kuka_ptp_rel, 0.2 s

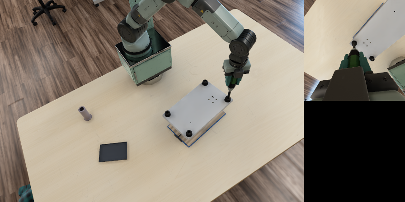R joints -26 37 -2 87 1 56 51, 493 194 280, 1 0 -100, -46 -89 0, 32. Camera 894 -322 1084, -53 18 -83, 49 86 -13

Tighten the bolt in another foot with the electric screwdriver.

PTP_REL {A1 0.02, A2 0.09, A3 0.00, A4 -0.10, A5 0.01, A6 0.01, A7 -0.02}
GRIP(0.0)
